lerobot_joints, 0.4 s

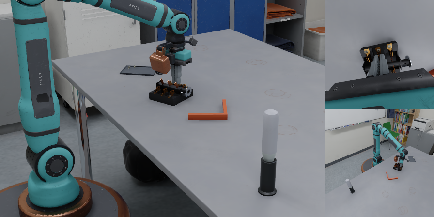R joints 31 -5 120 0 65 157, 501 -264 58, 0 1 -100, -15 -99 -1, 5. Base. Camera -1161 -1178 764, 79 47 -40, 49 -87 -3
{"j1.pos": 31.0, "j2.pos": -4.7, "j3.pos": 120.0, "j4.pos": 0.0, "j5.pos": 64.7, "j6.pos": 157.5, "grip.pos": 4, "forward.pos": 0.0, "left.pos": 0.0, "turn_left.pos": 0.0}

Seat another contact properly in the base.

{"j1.pos": 30.9, "j2.pos": -4.8, "j3.pos": 119.8, "j4.pos": 0.0, "j5.pos": 65.0, "j6.pos": 157.5, "grip.pos": 5, "forward.pos": 0.0, "left.pos": 0.0, "turn_left.pos": 0.0}
